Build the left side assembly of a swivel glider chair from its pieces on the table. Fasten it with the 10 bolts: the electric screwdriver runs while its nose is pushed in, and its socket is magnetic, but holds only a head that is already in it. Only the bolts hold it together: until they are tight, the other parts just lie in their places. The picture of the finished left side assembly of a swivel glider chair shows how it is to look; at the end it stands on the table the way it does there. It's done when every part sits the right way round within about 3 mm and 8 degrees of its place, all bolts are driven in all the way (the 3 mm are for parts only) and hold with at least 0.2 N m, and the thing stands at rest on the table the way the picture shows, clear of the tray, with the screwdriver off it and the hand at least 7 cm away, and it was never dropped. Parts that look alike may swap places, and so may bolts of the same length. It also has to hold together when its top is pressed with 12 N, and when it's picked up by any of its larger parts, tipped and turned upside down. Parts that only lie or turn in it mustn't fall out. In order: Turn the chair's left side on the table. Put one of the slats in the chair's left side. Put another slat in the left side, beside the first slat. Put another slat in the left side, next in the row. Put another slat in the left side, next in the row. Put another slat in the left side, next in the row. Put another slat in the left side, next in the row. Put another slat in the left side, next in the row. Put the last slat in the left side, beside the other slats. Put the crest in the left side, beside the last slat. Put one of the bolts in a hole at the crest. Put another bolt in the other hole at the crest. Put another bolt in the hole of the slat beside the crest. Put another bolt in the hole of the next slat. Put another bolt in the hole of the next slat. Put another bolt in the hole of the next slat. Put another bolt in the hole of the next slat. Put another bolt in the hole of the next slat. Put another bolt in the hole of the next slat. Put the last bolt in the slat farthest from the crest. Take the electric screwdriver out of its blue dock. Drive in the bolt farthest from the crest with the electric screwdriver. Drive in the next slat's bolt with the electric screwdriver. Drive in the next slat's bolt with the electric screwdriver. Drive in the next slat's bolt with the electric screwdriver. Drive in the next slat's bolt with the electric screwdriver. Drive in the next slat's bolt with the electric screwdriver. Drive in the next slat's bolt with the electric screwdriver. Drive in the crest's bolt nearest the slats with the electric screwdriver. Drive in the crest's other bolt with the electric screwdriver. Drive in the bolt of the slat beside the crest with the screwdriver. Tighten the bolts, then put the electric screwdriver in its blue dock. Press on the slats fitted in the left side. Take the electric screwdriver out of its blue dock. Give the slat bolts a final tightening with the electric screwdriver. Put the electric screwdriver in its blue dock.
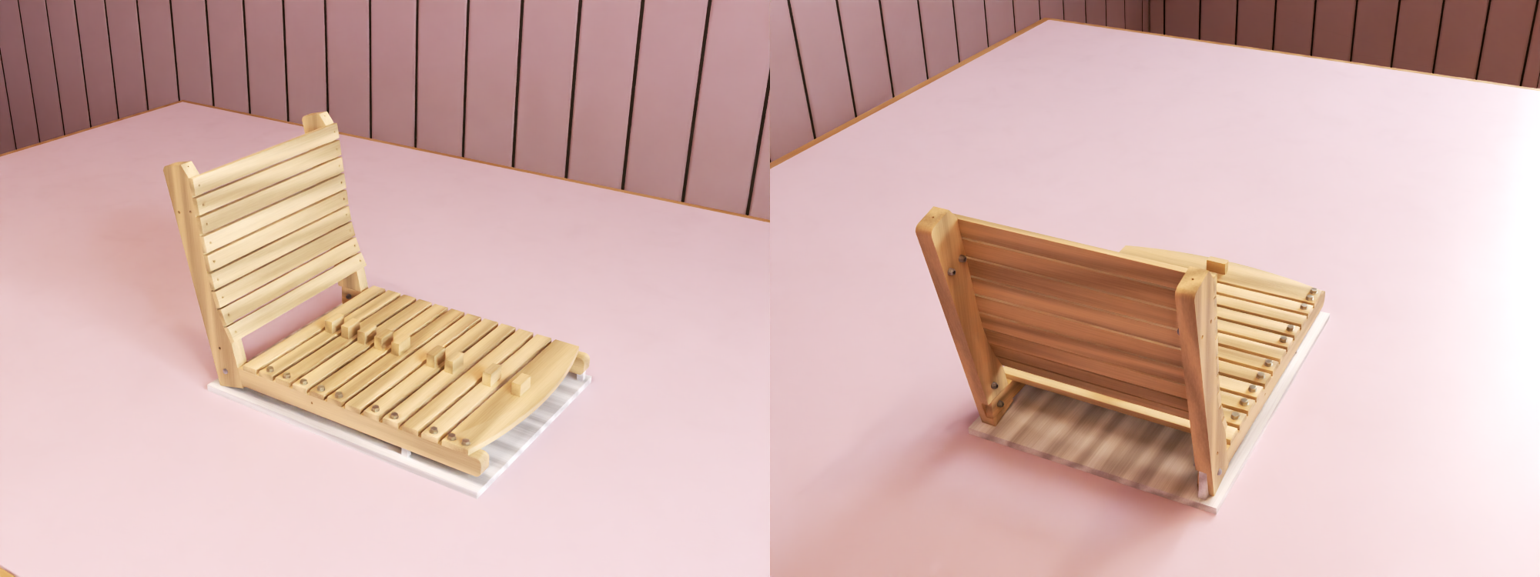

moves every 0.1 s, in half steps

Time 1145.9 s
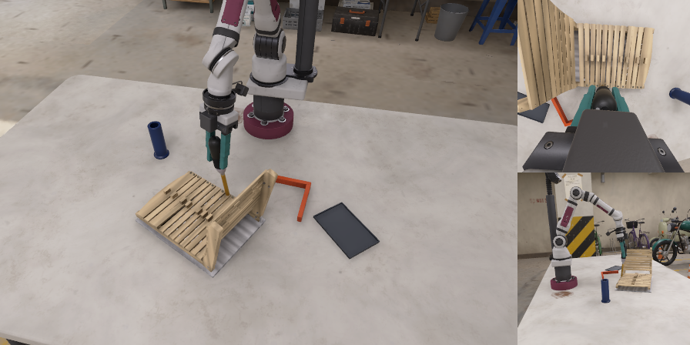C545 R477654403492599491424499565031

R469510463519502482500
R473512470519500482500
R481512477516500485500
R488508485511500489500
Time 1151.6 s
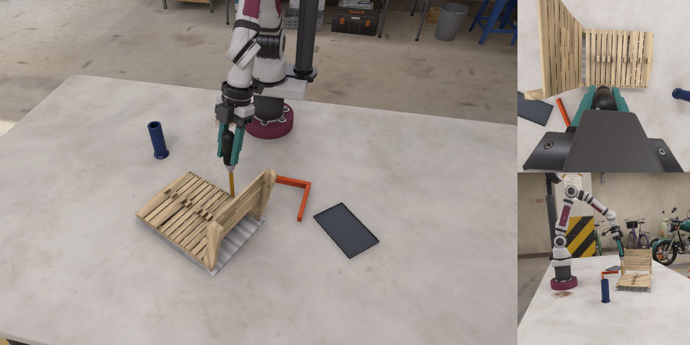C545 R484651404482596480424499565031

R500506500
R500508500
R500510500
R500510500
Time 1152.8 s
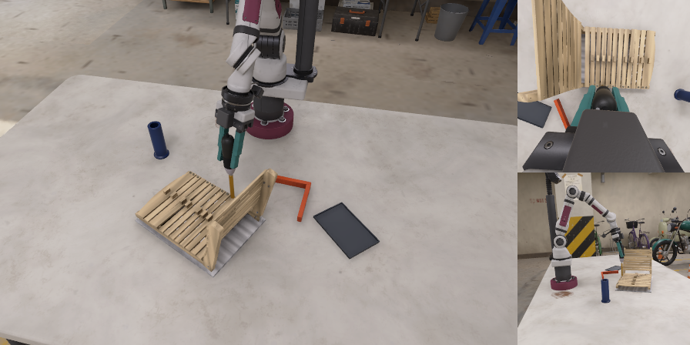C545 R484654404482596480424499565031

hold
R501508502
hold
hold
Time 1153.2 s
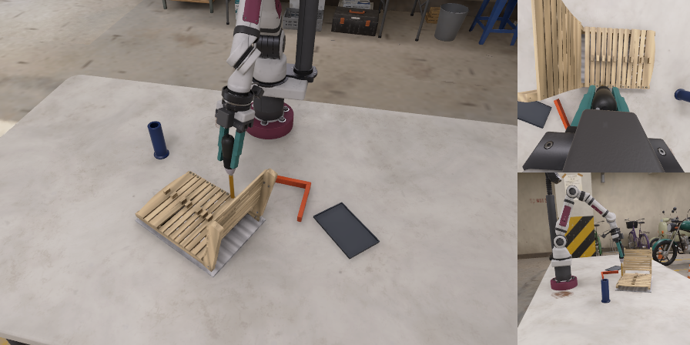C545 R484654404482596480424499565031

hold
hold
hold
R499504498
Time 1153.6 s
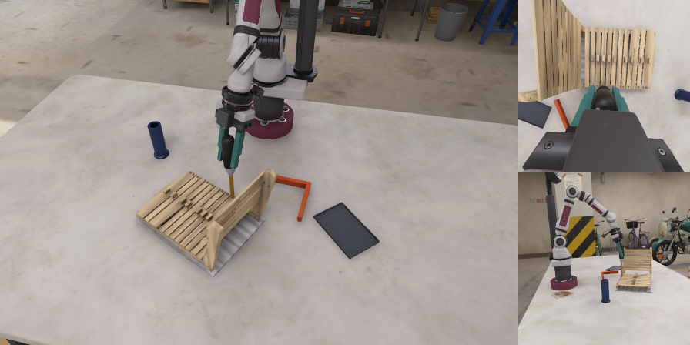C545 R484654404482596480424499565031

R495498493
R488496485505500496500
R477500474512500491500
R471506468516502485500
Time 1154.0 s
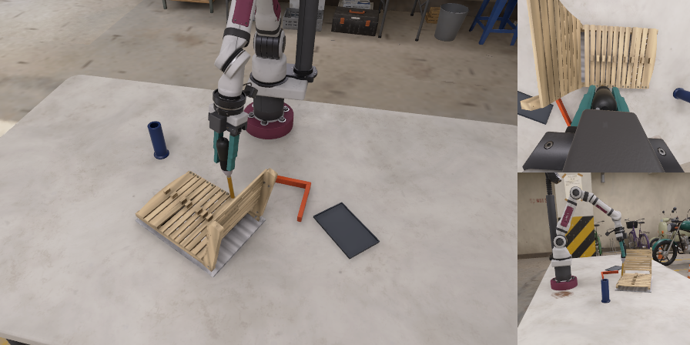C545 R481654401489599489424499565031

R467508465519502482500
R470510467519500482500
R478510472519500482500
R486510482515500488500
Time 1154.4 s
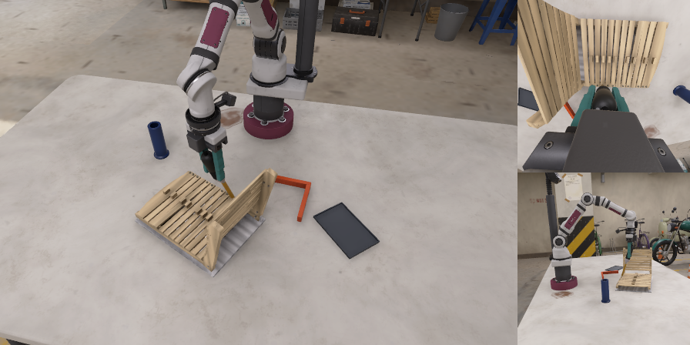C545 R477656396504600507424499565031

R494504490508500493500
R498496494
R499486498
R502478499496500501500
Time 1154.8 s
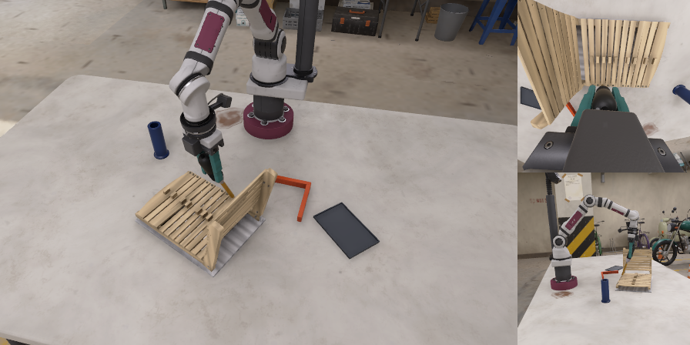C545 R476654395506599509424499565031

R505478502493500505500
R514482508489500511500
R525482514483500517500
R533484519476500522500
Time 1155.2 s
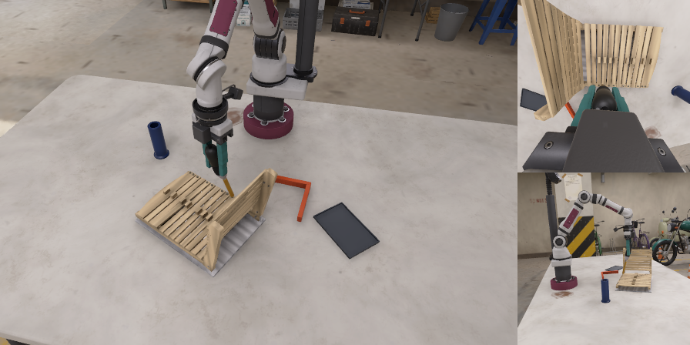C545 R479651397496600498424499565031

R536490522473500523500
R536496521476500520500
R529502514482500514500
R520506507488500509500
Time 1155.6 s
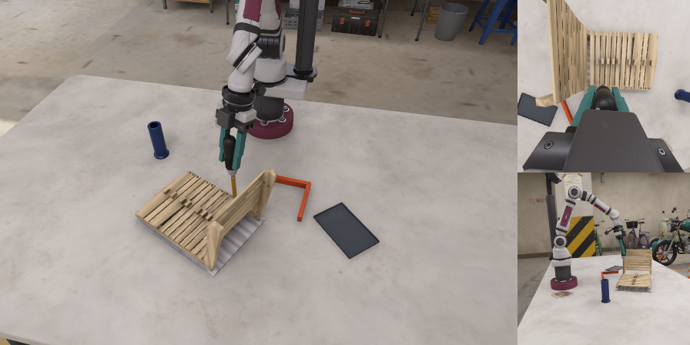C545 R486651400483597481424499565031

R510504503
hold
hold
hold
hold
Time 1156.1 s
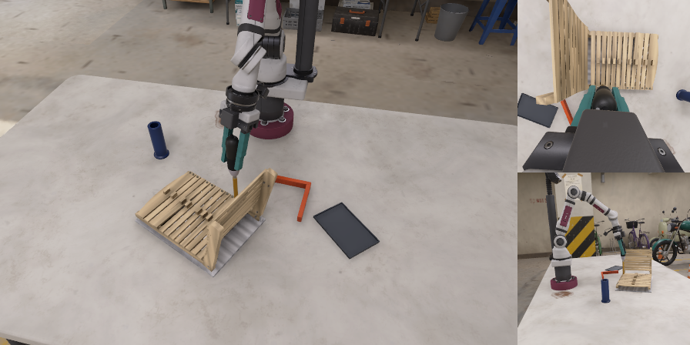C545 R487651400482596481424499565031

hold
R500498500498500501500
hold
hold
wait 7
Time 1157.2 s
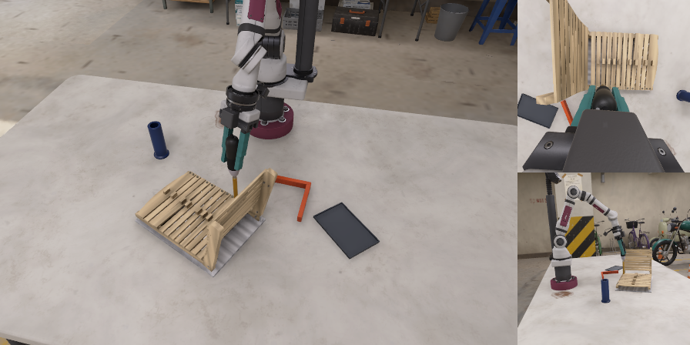C545 R487651400482596480424499565031

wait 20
R501500504
R505500509
R505500509
R504500505
